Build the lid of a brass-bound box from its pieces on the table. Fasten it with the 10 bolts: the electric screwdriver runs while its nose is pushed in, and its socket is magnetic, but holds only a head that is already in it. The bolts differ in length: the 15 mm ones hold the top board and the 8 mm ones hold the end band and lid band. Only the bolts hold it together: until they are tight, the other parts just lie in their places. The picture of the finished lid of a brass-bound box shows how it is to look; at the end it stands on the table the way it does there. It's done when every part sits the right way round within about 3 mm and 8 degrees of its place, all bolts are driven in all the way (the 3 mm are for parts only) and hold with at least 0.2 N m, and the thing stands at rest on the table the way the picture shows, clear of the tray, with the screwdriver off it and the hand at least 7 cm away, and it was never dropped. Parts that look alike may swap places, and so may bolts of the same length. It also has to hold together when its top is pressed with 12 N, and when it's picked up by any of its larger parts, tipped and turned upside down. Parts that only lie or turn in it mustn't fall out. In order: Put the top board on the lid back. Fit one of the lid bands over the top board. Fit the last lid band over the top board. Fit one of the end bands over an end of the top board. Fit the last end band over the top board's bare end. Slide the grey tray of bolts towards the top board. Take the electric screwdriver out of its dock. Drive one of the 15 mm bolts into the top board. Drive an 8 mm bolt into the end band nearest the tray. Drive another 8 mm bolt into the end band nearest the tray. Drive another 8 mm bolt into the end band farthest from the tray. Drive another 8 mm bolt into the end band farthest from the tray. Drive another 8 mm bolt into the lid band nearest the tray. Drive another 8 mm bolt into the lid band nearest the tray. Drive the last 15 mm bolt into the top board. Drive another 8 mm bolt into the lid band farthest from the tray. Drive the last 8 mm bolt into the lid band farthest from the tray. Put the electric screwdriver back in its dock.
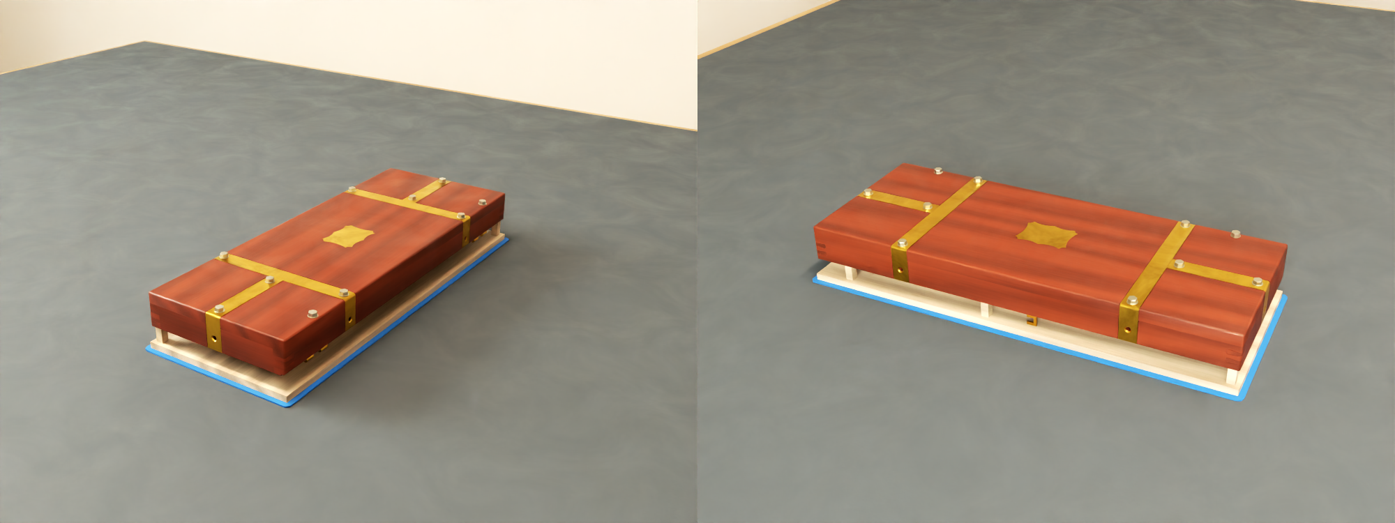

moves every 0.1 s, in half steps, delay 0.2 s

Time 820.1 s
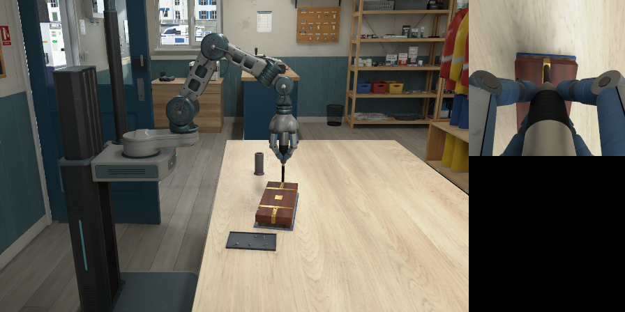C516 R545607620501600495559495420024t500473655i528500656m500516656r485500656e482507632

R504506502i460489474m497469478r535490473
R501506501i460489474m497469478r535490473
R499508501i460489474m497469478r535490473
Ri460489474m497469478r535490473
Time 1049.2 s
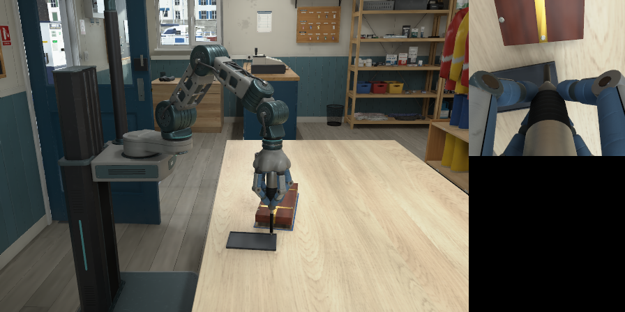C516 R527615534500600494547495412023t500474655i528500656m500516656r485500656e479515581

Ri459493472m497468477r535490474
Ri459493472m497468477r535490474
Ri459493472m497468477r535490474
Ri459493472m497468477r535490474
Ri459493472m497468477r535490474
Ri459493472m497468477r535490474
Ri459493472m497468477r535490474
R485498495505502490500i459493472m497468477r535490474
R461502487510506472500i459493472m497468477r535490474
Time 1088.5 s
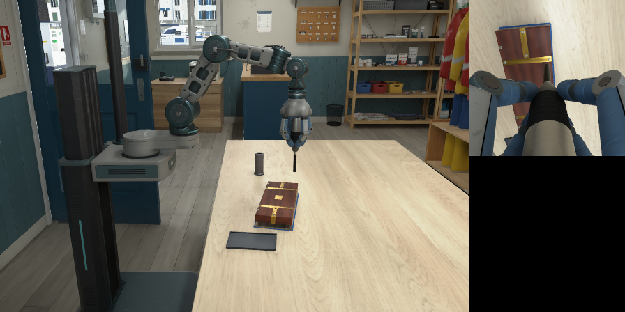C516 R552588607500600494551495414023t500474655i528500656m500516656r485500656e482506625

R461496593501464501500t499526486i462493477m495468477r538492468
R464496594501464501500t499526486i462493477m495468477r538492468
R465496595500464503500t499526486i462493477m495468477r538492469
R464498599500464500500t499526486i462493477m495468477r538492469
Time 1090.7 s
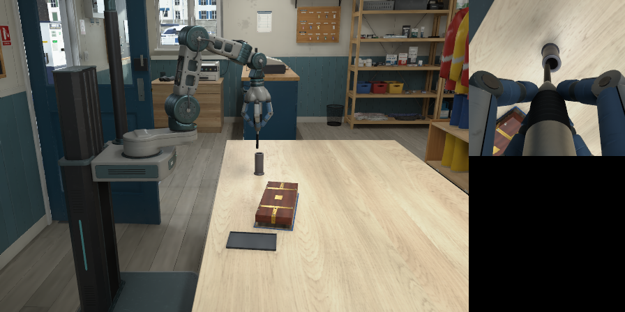C516 R524589678504600496599495487023t500474655i528500656m500516656r485500656e460500650

Rt499526486i462493477m495468477r538492468
Rt499526486i462493477m495468477r538492469
Rt499526486i462493477m495468477r538492469
Rt499526486i462493477m495468477r538492468
Rt499526486i462493477m495468477r538492468
Rt499526486i462493477m495468477r538492468
Rt499526486i462493477m495468477r538492469
Rt499526486i462493477m495468477r538492469
Rt499526486i462493477m495468477r538492468
Rt499526486i462493477m495468477r538492468
Rt499526486i462493477m495468477r538492468
R504506502t499526486i462493477m495468477r538492469
R511518503t499526486i462493477m495468477r538492469
R511532503503498500500t499526486i462493477m495468477r538492468
R507544502t499526486i462493477m495468477r538492468
R503552500500500500500t499526486i462493477m495468477r538492468
R501556501t499526486i462493477m495468477r538492469
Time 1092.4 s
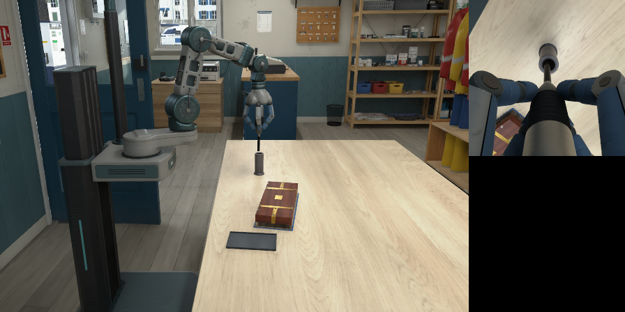C516 R526594678504600497599495488023t500474655i528500656m500516656r485500656e464501651

R501554504t499526486i462493477m495468477r538492469
R497548503t499526486i462493477m495468477r538492468
R497536500t499526486i462493477m495468477r538492468
R497524500t499526486i462493477m495468477r538492468
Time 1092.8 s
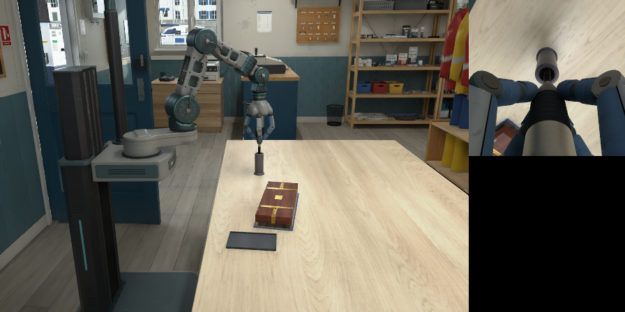C516 R527606679504600496599496487023t500474655i528500656m500516656r485500656e470503654

R499516499t499526486i462493477m495468477r538492469
R500514497t499526486i462493477m495468477r538492469
R500508497t499526486i462493477m495468477r538492468
R500502500t499526486i462493477m495468477r538492468
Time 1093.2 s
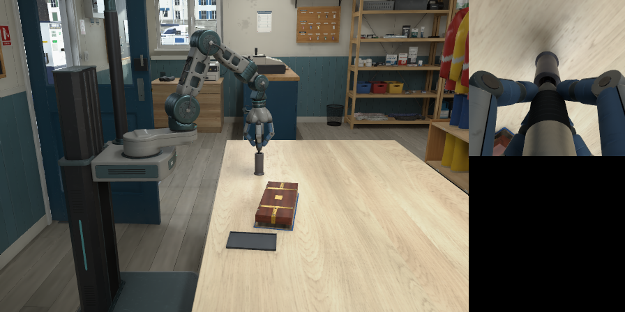C516 R526612679504600497599495487023t500474655i528500656m500516656r485500656e472504655

Rt499526486i462493477m495468477r538492468
Rt499526486i462493477m495468477r538492469
Rt499526486i462493477m495468477r538492469
Rt499526486i462493477m495468477r538492468
Rt499526486i462493477m495468477r538492468
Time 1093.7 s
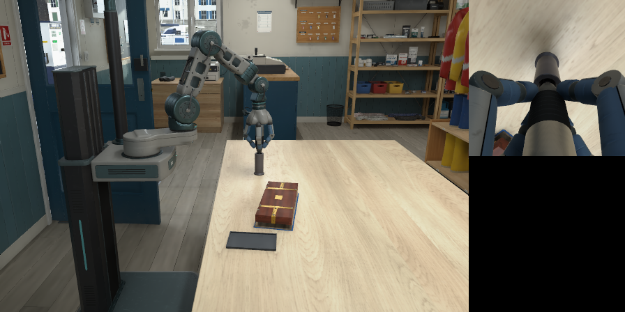C516 R526613679504600497599495487023t500474655i528500656m500516656r485500656e472504655

Rt499526486i462493477m495468477r538492468
Rt499526486i462493477m495468477r538492469
R499500499t499526486i462493477m495468477r538492469
R500506500t499526486i462493477m495468477r538492468
R500508500t499526486i462493477m495468477r538492468
R500508500t499526486i462493477m495468477r538492468
R499506499t499526486i462493477m495468477r538492468
R499508499t499526486i462493477m496468477r538492469
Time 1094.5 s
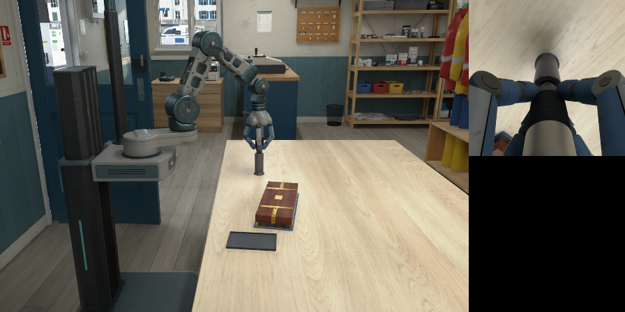C516 R526615679504600497599495487023t500474655i528500656m500516656r485500656e473505656

R499508499t499526486i462493477m496468477r538492469
R500508500t499526486i462493477m496468477r538492468
R500508500t499526486i462493477m496468477r538492468
R499508499t499526486i462493477m496468477r538492469
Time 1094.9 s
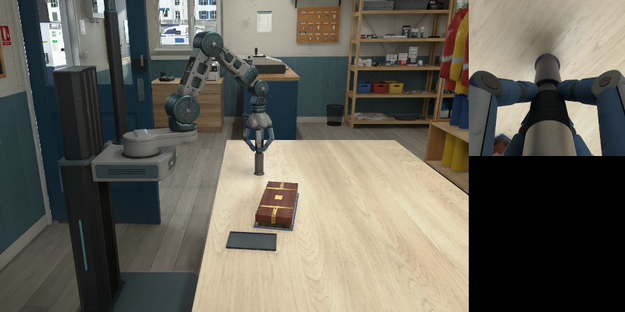C516 R526617679504600497599495487023t500474655i528500656m500516656r485500656e474505656

R500498500t499526486i462493477m496468477r537491470
Rt499526486i462493476m496468477r537492469
Rt499526486i462493477m496468477r538492469
Rt499526486i462493477m496468477r538492469
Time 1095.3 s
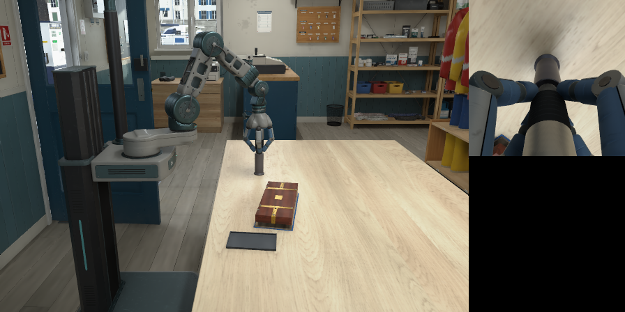C516 R527617679504600497599495487023t500474655i528500656m500516656r485500656e474505656

Rt499526486i462493477m496468477r538492469
Rt499526486i462493477m496468477r538492469
Rt499526486i462493477m496468477r538492469
Rt499526486i462493477m496468477r538492469
Rt499526486i462493477m496468477r538492469
R499500499t499523488i465497480m497471480r536495472
Rt500511495i483497493m498486492r517497490
Rt500499500i501500500m500501500r499500500
Rt500498500i502500500m500502500r497500500
Rt500496500i504500500m500504500r496500500
Rt500486501i513500500m500521500r478500500
Rt500471501i529500500m500538499r463500499
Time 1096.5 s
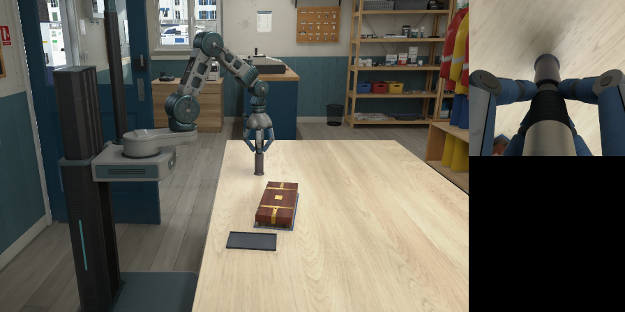C516 R526617678504600497599495487029t500471655i531500656m500519657r482500657e474505656

Rt500471501i530500501m500537500r463500500
Rt500484501i517500501m500523500r476500500
Ri505500500m500509500
hold
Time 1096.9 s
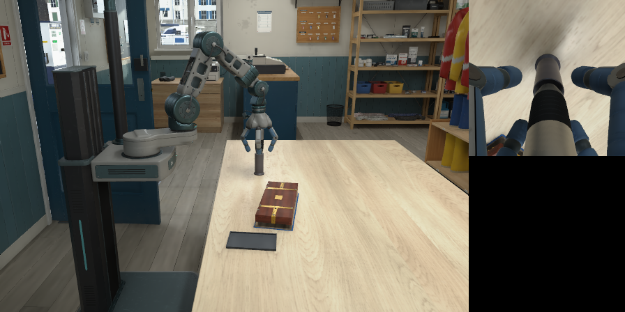C516 R526617678504600497599495487094t500442657i558500657m500555657r447500657e474505656

Rr499500500
hold
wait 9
R500490500
R501476501
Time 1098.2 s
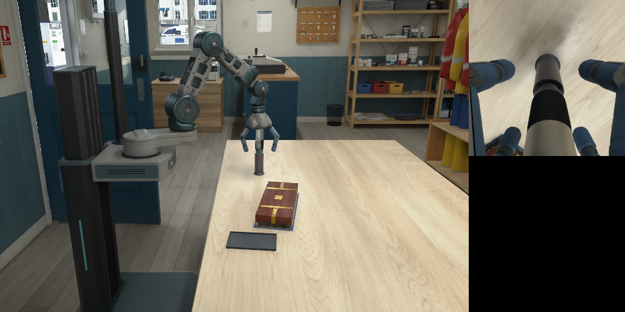C516 R526617678504600497599495487100t500441658i559500657m500559657r441500657e474505656

R500452503
R499430501
R499414501
R501404501
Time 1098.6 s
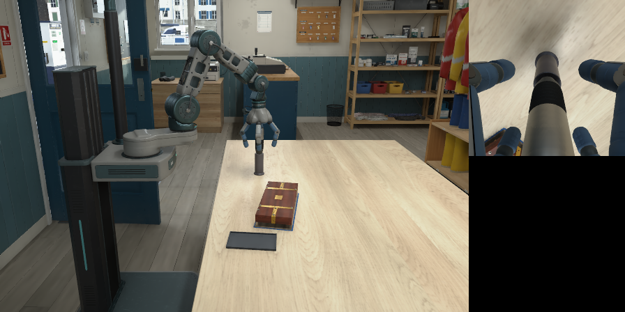C516 R526607679505600497599495487100t500441658i559500657m500559657r441500657e469503654

R500402500
R499408499
R500426500
R501446501
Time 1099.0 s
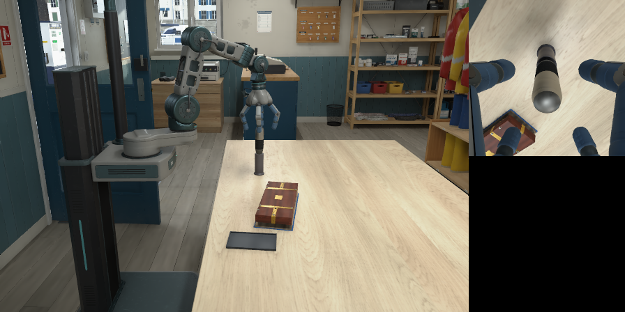C516 R526587679505600497599495487100t500441658i559500657m500559657r441500657e462500650

R501470501
hold
hold
hold
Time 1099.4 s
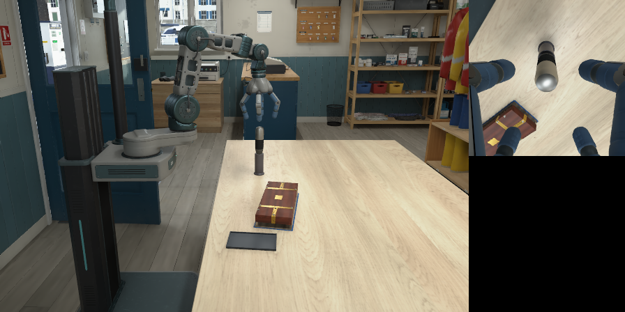C516 R526580679504600497599495487100t500441658i559500657m500559657r441500657e460500650

hold
hold
hold
hold
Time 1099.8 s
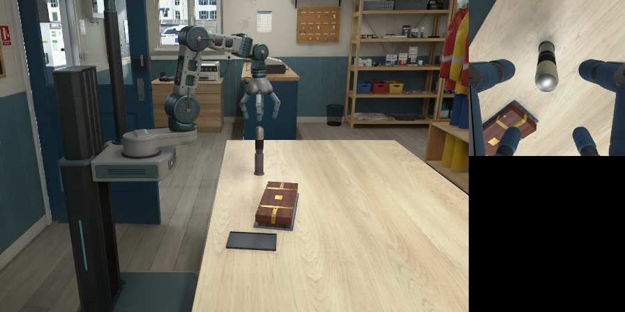C516 R526580679504600497599495487100t500441658i559500657m500559657r441500657e460500650

hold
hold
hold
hold
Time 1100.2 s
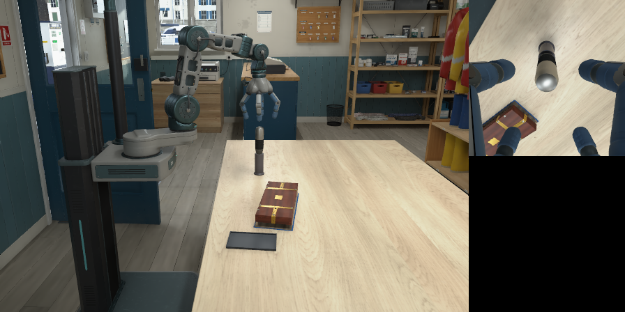C516 R526580679504600497599495487100t500441658i559500657m500559657r441500657e460500650

done
